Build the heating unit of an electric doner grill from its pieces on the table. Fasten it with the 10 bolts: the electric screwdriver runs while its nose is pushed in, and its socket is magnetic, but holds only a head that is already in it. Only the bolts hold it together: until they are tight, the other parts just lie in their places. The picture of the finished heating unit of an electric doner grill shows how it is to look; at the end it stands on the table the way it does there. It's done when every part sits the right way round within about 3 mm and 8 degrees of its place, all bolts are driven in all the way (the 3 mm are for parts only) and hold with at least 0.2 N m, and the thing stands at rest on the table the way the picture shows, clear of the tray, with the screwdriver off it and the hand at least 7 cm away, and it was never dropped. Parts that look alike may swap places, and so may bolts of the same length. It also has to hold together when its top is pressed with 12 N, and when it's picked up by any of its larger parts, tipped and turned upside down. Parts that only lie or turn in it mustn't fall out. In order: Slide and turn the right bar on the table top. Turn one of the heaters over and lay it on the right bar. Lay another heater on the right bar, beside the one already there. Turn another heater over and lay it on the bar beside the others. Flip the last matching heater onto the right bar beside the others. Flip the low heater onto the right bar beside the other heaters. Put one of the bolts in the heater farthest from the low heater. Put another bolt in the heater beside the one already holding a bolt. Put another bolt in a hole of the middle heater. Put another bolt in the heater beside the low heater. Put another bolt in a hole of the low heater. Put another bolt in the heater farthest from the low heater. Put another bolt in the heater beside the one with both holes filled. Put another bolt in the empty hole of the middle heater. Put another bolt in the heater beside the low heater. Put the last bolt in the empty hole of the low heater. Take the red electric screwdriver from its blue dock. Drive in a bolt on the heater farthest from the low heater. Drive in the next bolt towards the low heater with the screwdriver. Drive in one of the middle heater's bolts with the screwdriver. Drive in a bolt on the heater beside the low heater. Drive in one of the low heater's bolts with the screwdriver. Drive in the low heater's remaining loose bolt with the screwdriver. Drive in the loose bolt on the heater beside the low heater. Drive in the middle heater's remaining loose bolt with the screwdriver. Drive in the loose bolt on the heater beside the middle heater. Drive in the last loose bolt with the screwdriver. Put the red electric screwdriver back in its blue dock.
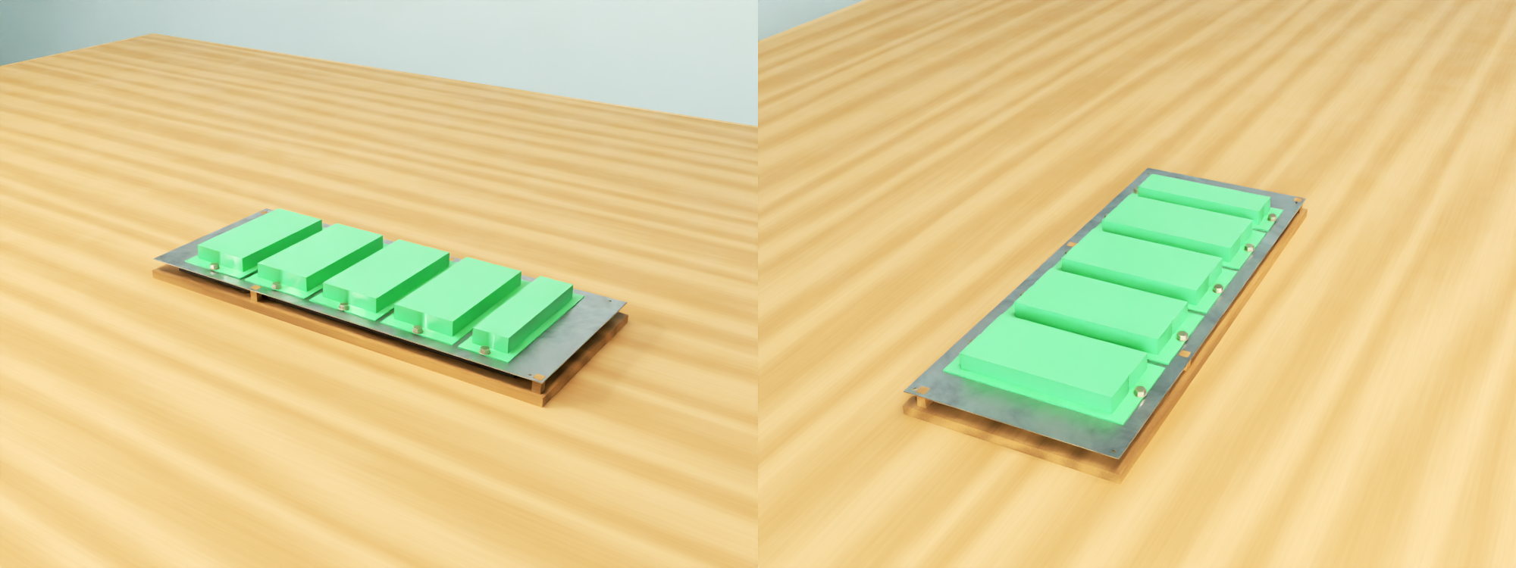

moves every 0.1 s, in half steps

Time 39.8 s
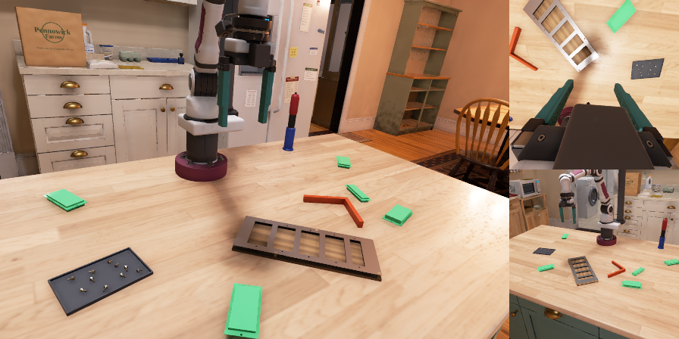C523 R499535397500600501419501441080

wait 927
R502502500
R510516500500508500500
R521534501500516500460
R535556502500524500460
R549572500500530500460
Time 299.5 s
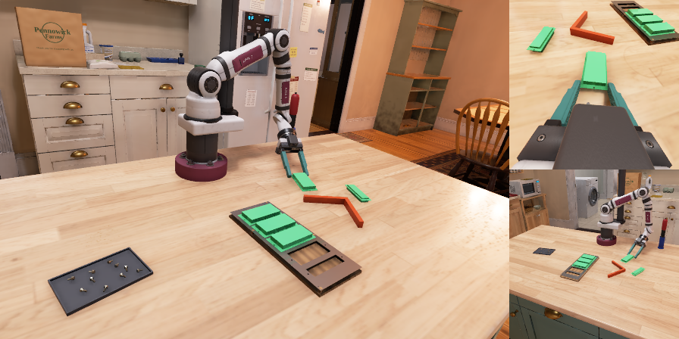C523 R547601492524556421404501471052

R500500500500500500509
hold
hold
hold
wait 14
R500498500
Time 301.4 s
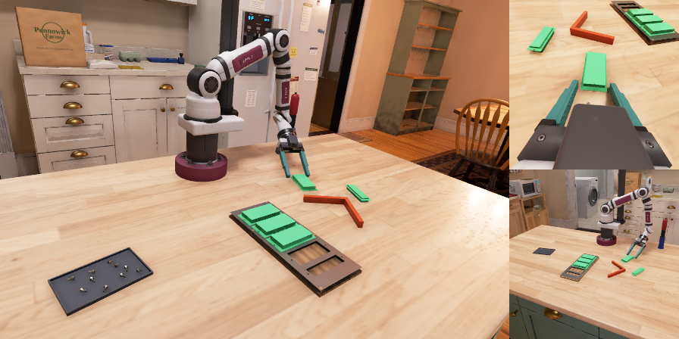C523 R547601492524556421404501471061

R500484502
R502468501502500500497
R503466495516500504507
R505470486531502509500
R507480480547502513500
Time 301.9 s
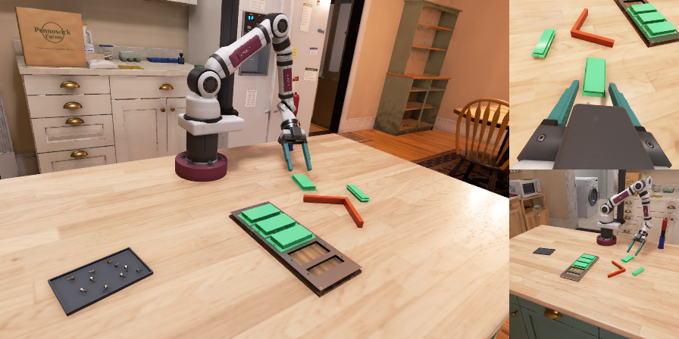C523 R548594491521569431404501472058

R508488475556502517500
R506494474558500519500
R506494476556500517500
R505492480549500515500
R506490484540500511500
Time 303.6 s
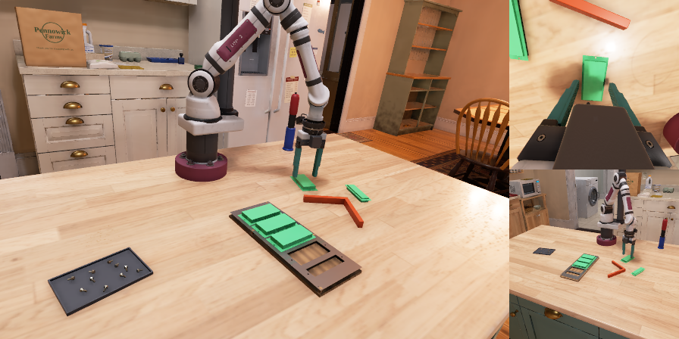C523 R550596482500600499404500473058

hold
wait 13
R500506502
R501512504
R501516504
R502516501
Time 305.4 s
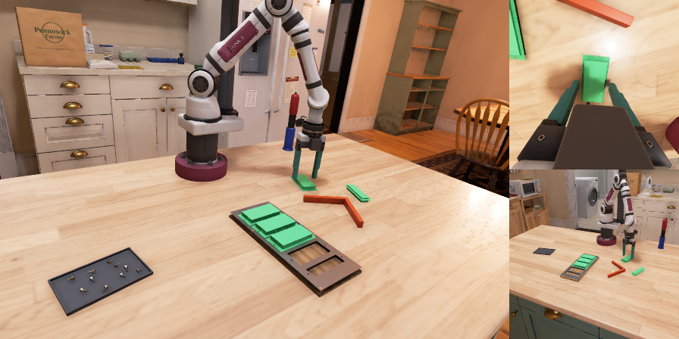C523 R550598482500600499404500472058

R500516502
R500512500
R500508500
R500506500
R500504500
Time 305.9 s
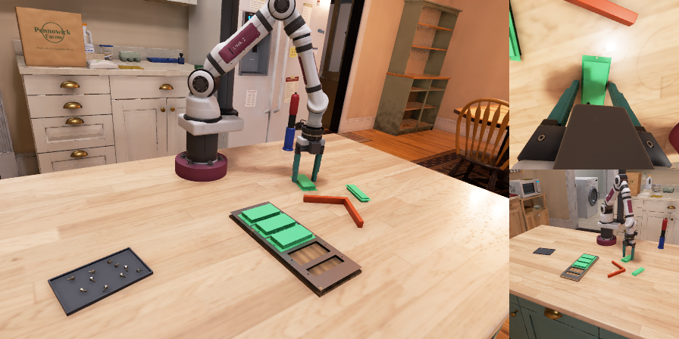C523 R550601482500600499404500473058

R500502500500500500460
R500502500500500500460
R500502500500500500460
R500500500500500500460
R500500500500500500490
R500500500500500500490
R500500500500500500490
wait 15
R501488498
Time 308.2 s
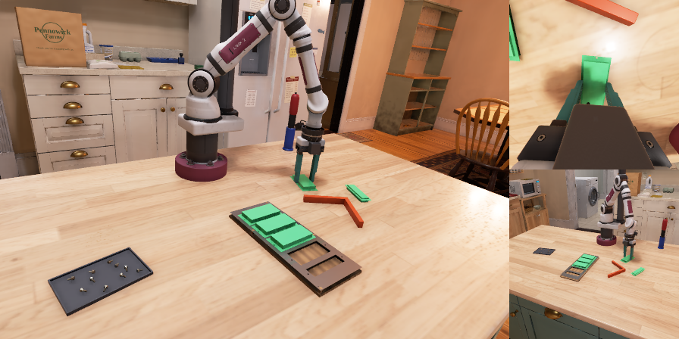C523 R550601482500600499404500473042

R501462496
R499452478502508500500
R493464440500524500500
R490484408500536502500
R488494392498540500500
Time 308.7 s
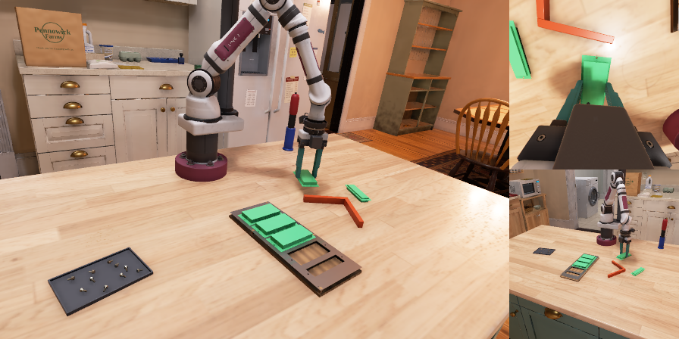C523 R549593472500600501401500486042

R487498388498542500500
R488500384498542500500
R489500381498542500500
R489496381496542501500
R488494384496542501500
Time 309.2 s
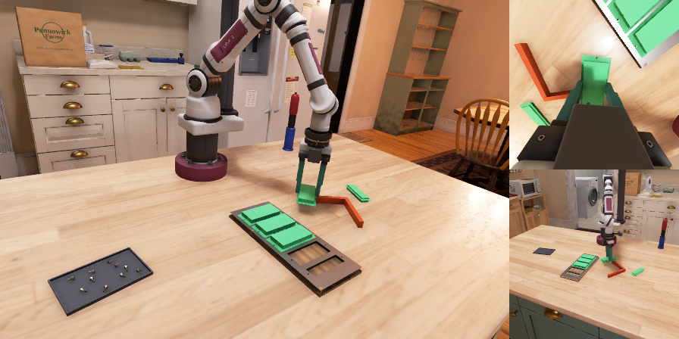C523 R546593442500600501403500523042

R486494384496542501500
R488494384498542500500
R487494382498542500500
R488494384498542499500
R488494384496542499500
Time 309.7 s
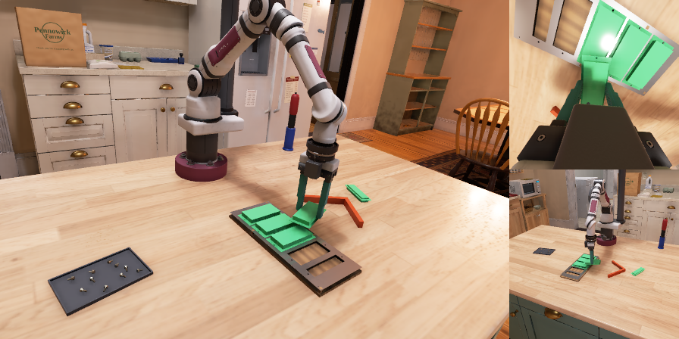C523 R543591413501600501418500557042

R489494387496542501500
R487494390498540500500
R490502408498534500500
R492518442498520499500
R498526476498510499500
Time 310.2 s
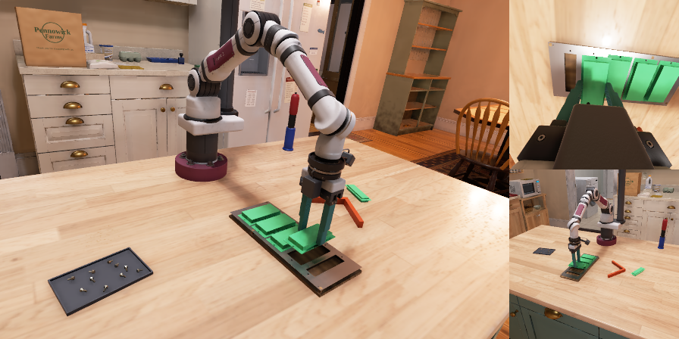C523 R540592389500600501438499579042

R500516492
hold
R500500500
hold
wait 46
R502502500499500502500
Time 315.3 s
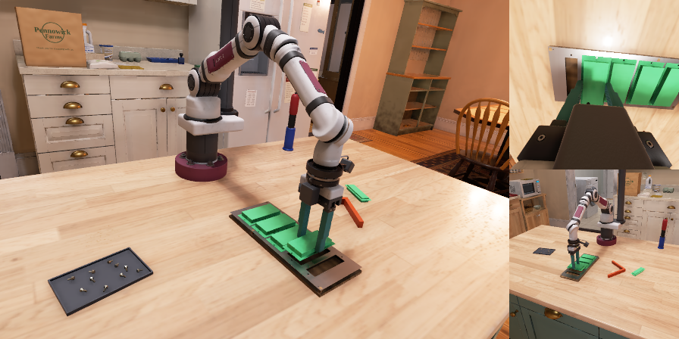C523 R540594388501600500440500580042

R504508499
R504510499499500502500
R502510500
R500508500
R500508500
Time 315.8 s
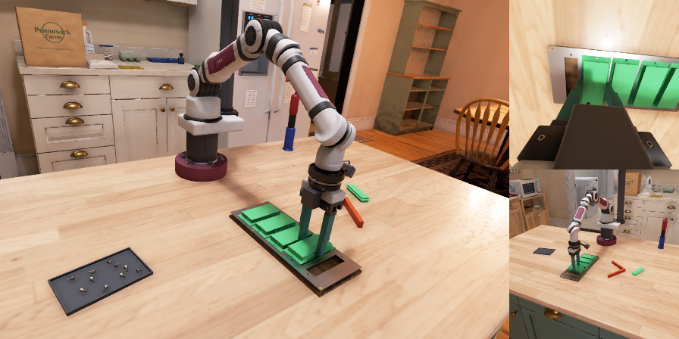C523 R540597388499600499439500580042

R500506500
R500504500
R500502500
R500502500
R500504500
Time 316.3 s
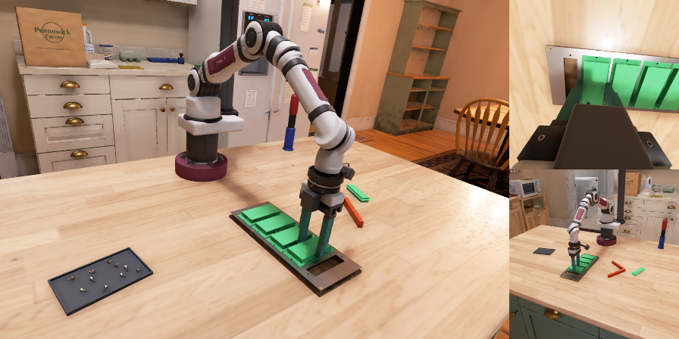C523 R540598388499600499440500580042

R500504500
hold
hold
R500500500
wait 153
R500500500500500500514
R500502500500500500504
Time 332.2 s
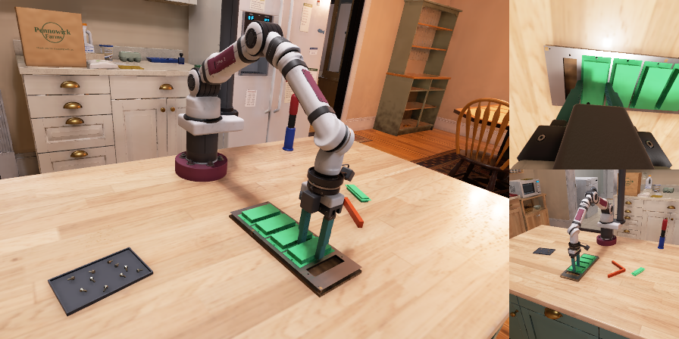C523 R540599388499600500440500580043

hold
hold
hold
hold
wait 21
R500492500
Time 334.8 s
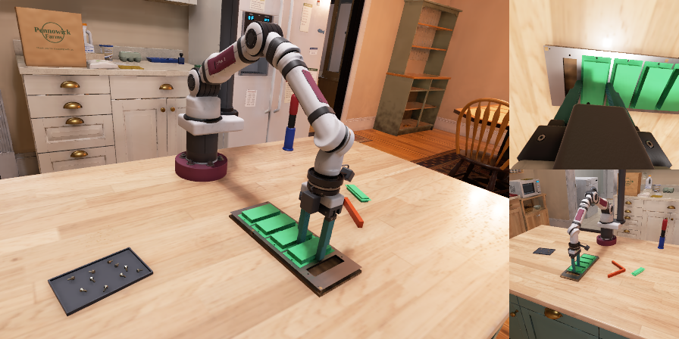C523 R540599388499600499440500580046

R500474500
R504464509499488504500
R516466531499458513500
R529474553501430520500
R536482570502412526500
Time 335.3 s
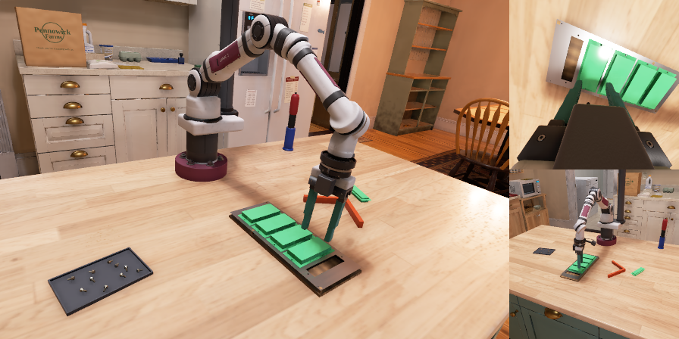C523 R544591395490599497417493555046

R537486575503402528504
R538490577505400530500
R539494575506402532500
R539498577504402532497
R540500579504404534500
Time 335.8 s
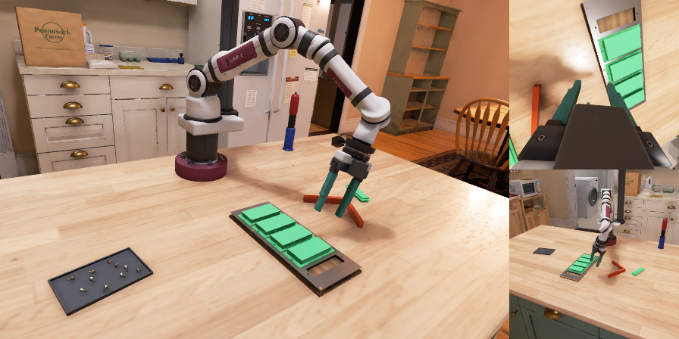C523 R554589416472594482410467471050

R538500579505406536500
R538500577505406536500
R538502577505406538500
R538502577504408540500
R540500579502410541500
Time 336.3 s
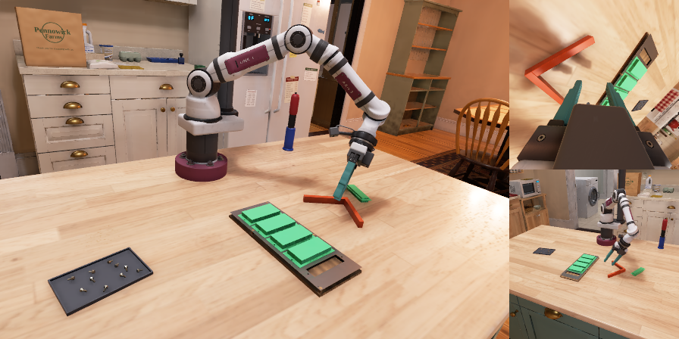C523 R563589436466584457476448418047

R541500576500412541500
R539502577496412544500
R539502577495414547500
R541502576493416547500
R541502576491416547500
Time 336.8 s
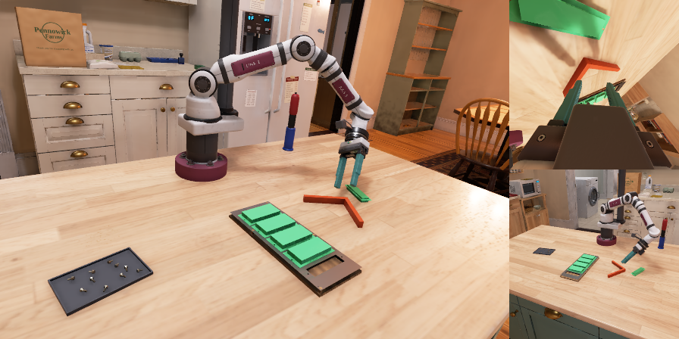C523 R574589455478569431559453434047

R537504575487418548500
R535504576483420549500
R535508576481422548500
R537508575478424546500
R539508569476428545500
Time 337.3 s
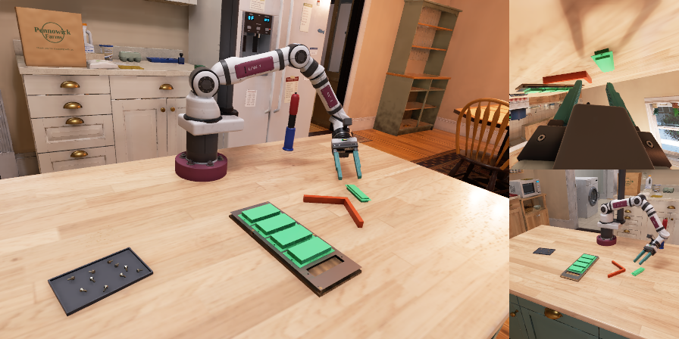C523 R583590474507551415599484498047

R535514557477440539500
R520526538485462522500
R507532519494484510500
hold
hold
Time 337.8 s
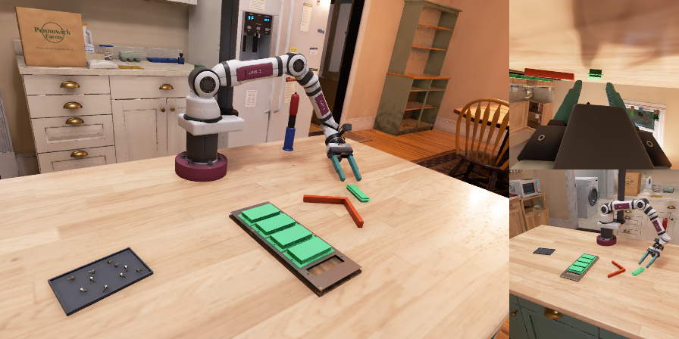C523 R587595481519545413598501522047

R500502500
hold
hold
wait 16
R500504500498498499500
R501512498497498497500
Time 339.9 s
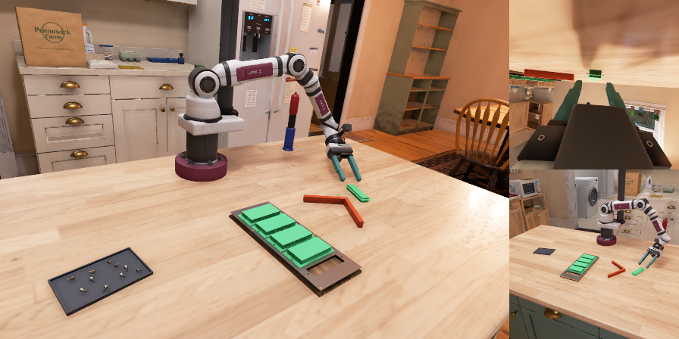C523 R587595481520545413597500522047

R501518498497498497500
R500518500
R500516500
R500512500
R500510500
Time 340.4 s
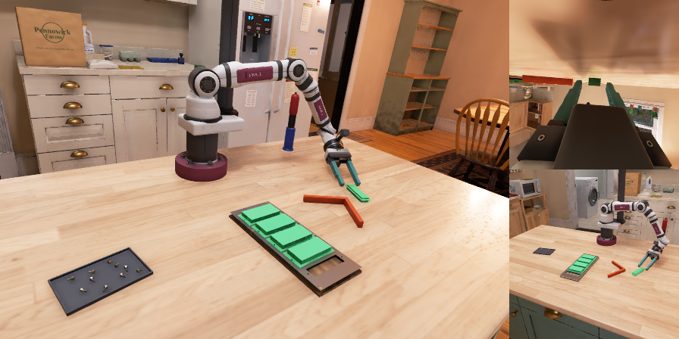C523 R587600481521543412597499523047

R500508500
hold
R500502500500500500460
R500502500500500500460
R500502500500500500460
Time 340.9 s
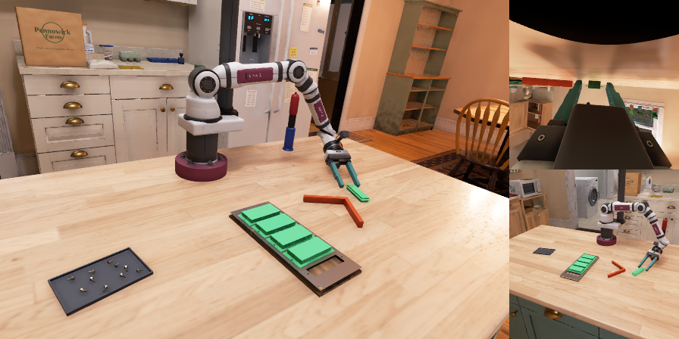C523 R587601481521543412597499523044

R500500500500500500460
R500500500500500500490
R500500500500500500490
R500500500500500500490
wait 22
R500496500
R500474502
R498450500501502496500
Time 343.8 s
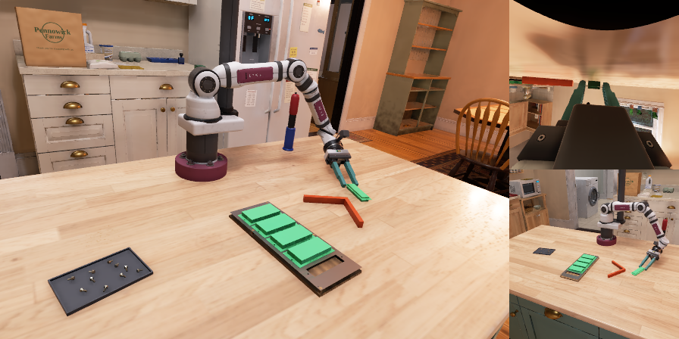C523 R587599481521544413597499523033

R492434500506518476500
R485432498511536454500
R478450495514552433500
R473470490516560422500
R469480489514564416500
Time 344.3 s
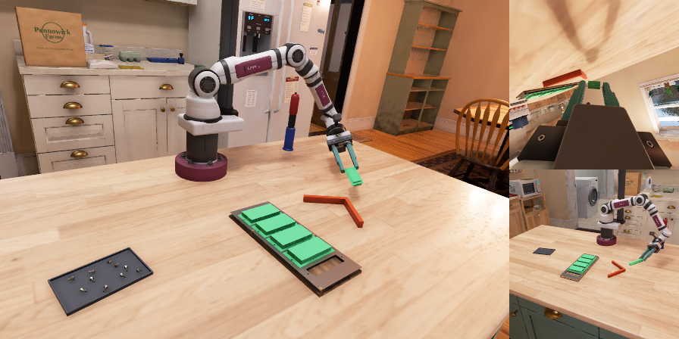C523 R583586480513546412589455490033

R467482490511564417500
R467482492509564418500
R467482492507566418500
R467480492504566417500
R471482493500566418500
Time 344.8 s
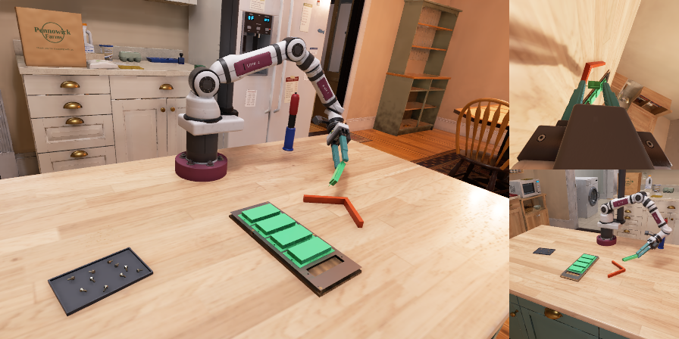C523 R575582478497549413518414451033

R471484493498568418500
R471486493496568418500
R469490493493568419500
R469492493491568422500
R472490495490568424500
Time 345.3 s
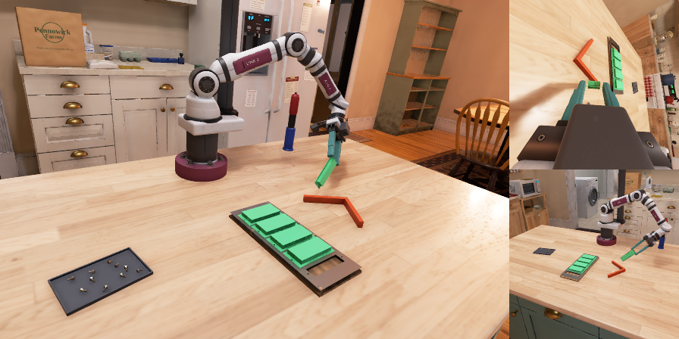C523 R568579477483553417432432471033

R472490495486568427500
R473492492485566432500
R475494492485560438500
R476496494484554444500
R480500495484550450500
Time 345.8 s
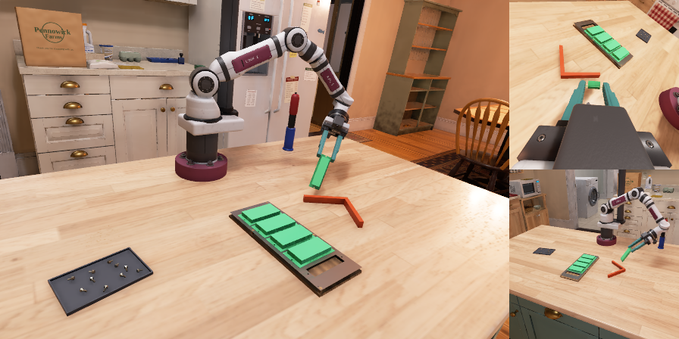C523 R561577475471556423404483524033

R487516497488534468500
R494530501494518483500
R506534515
R514530532500502498500
R518532539
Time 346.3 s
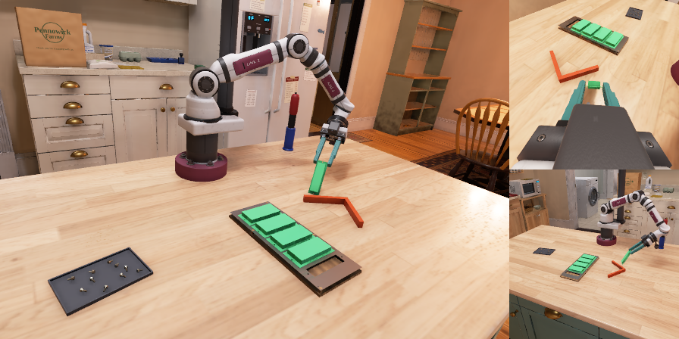C523 R561583477466556425409501541033

R520540538
R517544537
R515546535
R514548534
R513550530
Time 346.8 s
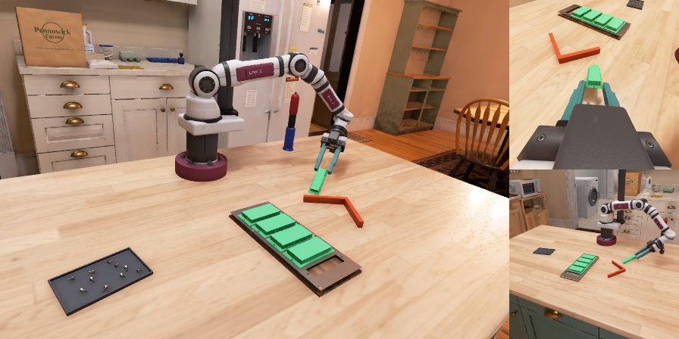C523 R565594487466556424409501541033

R512546524
R508536517
R504522509
hold
R502502501
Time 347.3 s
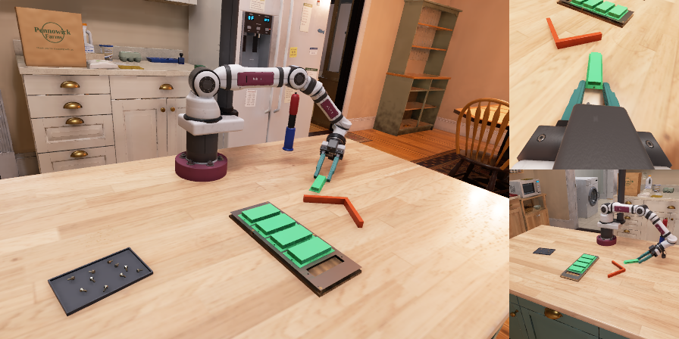C523 R566601490467556424409501541033

hold
hold
hold
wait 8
R500500502502500500514
R500500502502500500509
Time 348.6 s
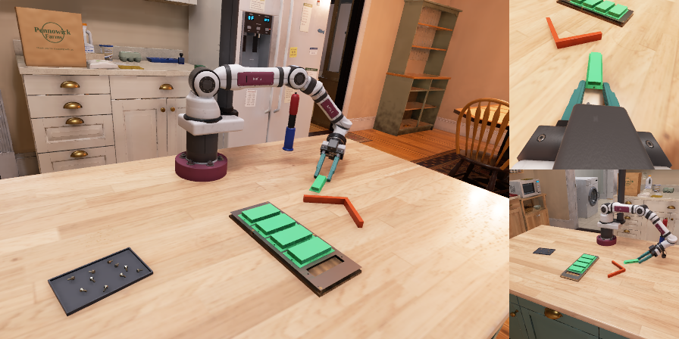C523 R566601490466557425409500541033

hold
hold
hold
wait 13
R502494500
R501478498
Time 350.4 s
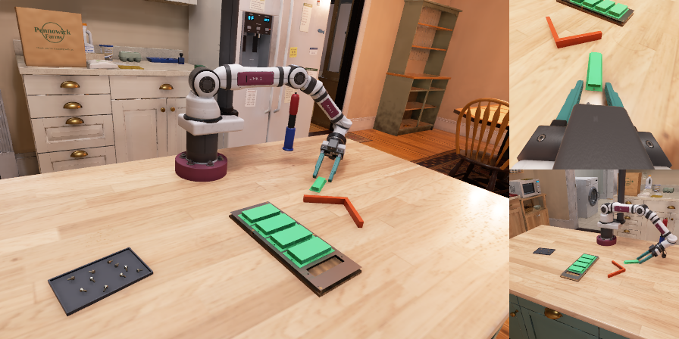C523 R567601490467557425409500541042

R501466496503500497500
R498466492515498492500
R495476489526500489497
R492486483539500484507
R491492482547502480500
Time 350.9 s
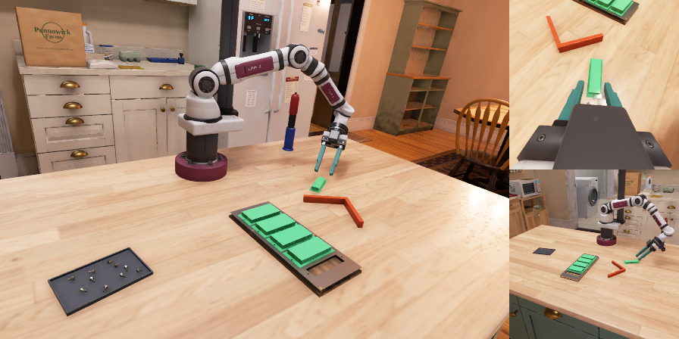C523 R566594488472572436408500540039

R491492480554502476500
R490490478558502476500
R490490478558500476500
R488492478556500476500
R489494480552500479500
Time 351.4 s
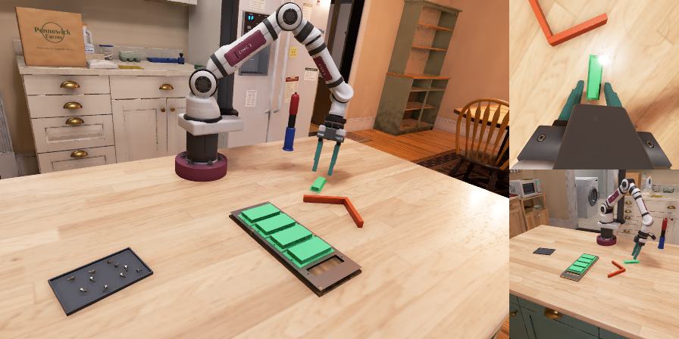C523 R563592482490597479409500540039

R492500483543500481500
R495516489526500487500
R499524496
R500516500504500499500
hold
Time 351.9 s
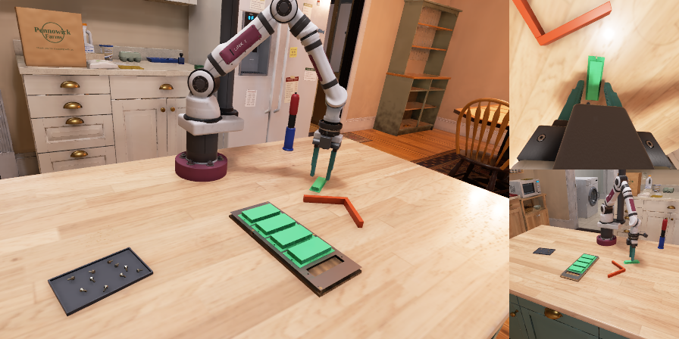C523 R562595480500600500408500540039

hold
hold
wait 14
R500502500
R500508502498502500500
R501516504
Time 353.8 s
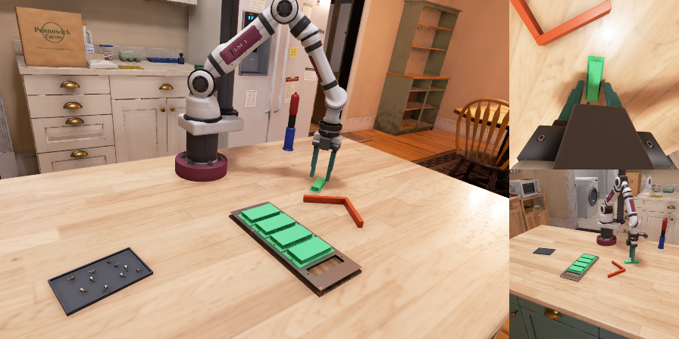C523 R562597480500600500409500541039

R501518504498502499500
R500518502
R500514500
R500512500
R500508500
